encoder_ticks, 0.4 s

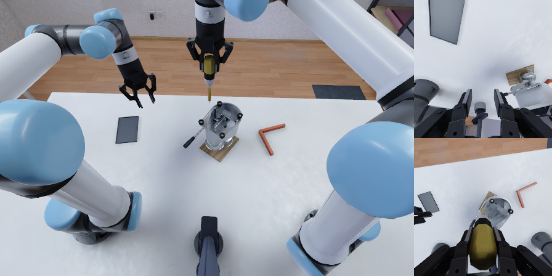R joints 34 12 69 81 89 41, 462 13 399, -2 0 -100, -13 -99 0, 34. L joints -3 -1 105 84 77 25, 456 252 239, -32 -23 -92, 51 -86 4, 40. Camera -91 2 850, 53 2 -85, 3 -100 0
2431,2186,2831,2965,3062,2514,34,2015,2036,3242,3007,2926,2333,40

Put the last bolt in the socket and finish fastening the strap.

2403,2163,2853,2962,3067,2486,24,2040,1907,3340,3184,3063,2382,40
